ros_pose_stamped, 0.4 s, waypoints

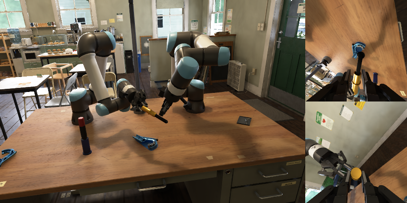R 502 -12 253, 92 34 -18, 2 -50 -87, 23. L 587 78 261, -49 -27 -83, 80 -51 -31, 26. Camera 1472 -83 659, -92 12 -37, 14 99 -4
right_pose: {position: {x: 0.5017, y: -0.0118, z: 0.2526}, orientation: {x: -0.717, y: 0.272, z: -0.484, w: 0.421}}
right_gripper: {position: 0.0233}
left_pose: {position: {x: 0.5867, y: 0.0781, z: 0.2605}, orientation: {x: -0.818, y: -0.495, z: 0.293, w: 0.014}}
left_gripper: {position: 0.0261}

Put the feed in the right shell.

right_pose: {position: {x: 0.5026, y: -0.0133, z: 0.2578}, orientation: {x: -0.737, y: 0.260, z: -0.449, w: 0.433}}
right_gripper: {position: 0.0000}
left_pose: {position: {x: 0.5851, y: 0.0769, z: 0.2574}, orientation: {x: -0.816, y: -0.495, z: 0.296, w: 0.015}}
left_gripper: {position: 0.0267}
